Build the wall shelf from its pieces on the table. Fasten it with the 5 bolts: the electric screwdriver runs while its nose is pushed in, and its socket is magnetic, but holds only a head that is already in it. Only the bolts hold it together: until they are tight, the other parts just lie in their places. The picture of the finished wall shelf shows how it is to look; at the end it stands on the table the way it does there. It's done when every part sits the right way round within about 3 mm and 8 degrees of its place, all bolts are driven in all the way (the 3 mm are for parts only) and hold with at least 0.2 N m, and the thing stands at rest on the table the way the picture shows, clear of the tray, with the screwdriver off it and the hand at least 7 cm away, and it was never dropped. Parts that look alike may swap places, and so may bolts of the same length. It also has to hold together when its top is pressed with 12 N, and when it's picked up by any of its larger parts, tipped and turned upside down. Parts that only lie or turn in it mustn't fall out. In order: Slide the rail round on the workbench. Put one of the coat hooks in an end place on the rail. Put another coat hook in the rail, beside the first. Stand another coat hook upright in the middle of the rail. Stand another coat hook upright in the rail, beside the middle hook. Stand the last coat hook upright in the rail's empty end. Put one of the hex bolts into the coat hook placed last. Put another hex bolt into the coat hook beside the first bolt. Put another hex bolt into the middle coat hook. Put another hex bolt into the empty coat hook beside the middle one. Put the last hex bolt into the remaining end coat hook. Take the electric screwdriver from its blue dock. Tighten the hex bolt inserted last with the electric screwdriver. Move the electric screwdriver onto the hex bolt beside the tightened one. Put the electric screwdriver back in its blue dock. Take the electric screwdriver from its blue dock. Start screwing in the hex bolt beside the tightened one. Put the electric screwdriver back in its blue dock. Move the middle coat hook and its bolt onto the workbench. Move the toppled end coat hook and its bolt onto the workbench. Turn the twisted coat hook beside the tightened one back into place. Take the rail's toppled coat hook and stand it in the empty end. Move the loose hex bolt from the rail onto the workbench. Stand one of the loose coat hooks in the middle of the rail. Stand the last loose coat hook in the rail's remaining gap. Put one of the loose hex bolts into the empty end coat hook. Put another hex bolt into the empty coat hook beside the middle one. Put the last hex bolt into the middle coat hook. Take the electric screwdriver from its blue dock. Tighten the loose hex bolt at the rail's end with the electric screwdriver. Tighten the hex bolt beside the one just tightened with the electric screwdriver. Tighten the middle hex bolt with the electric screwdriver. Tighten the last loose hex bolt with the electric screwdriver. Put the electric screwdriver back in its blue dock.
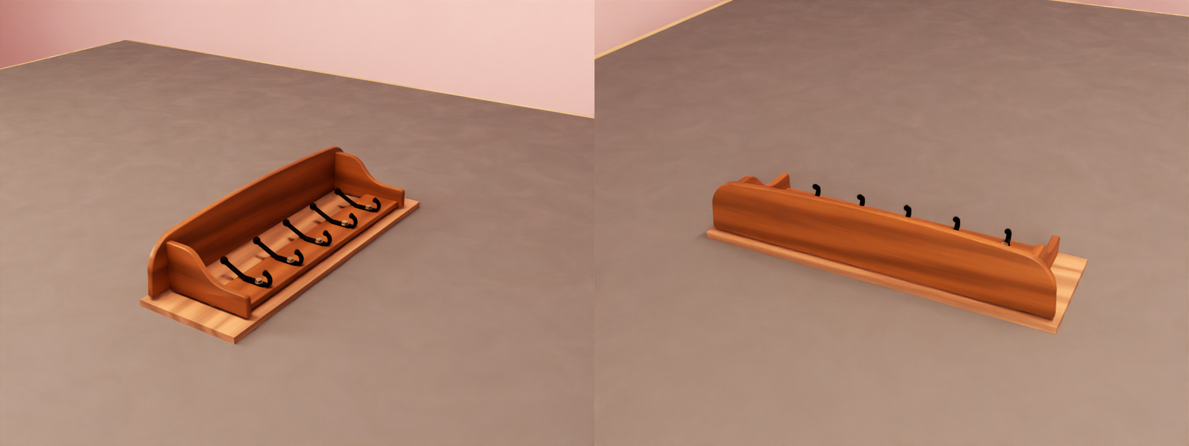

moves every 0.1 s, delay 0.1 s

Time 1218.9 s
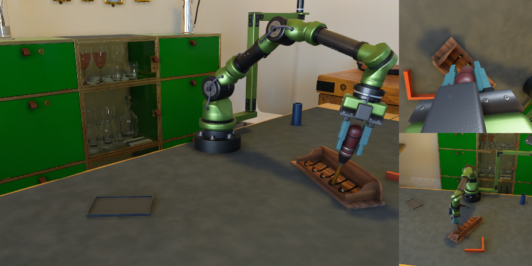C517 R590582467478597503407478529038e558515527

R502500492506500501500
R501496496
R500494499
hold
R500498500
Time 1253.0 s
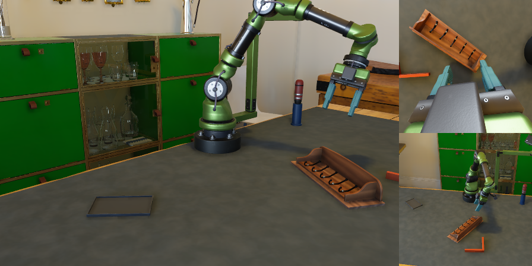C517 R596569512465591478420484557063e550493560

R492503472488526500500
R494503478490521500500
R495502485492514500500
R497501490495508500500
R499501495498504500500
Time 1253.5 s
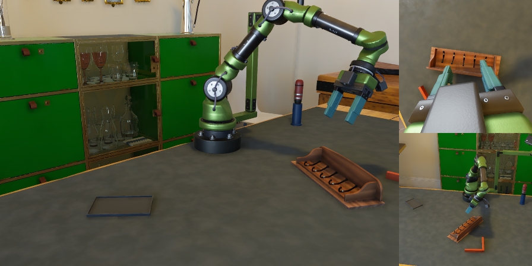C517 R593570500457587476449498586063e557498557

hold
hold
hold
hold
hold
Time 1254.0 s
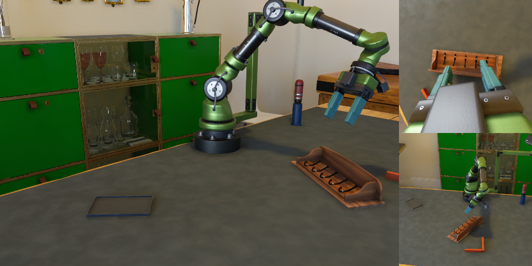C517 R592570498456587476452499588063e558499556

hold
hold
hold
hold
hold
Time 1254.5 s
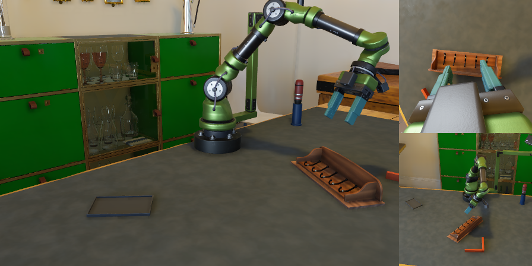C517 R592570498456587476452499588063e557499556

done
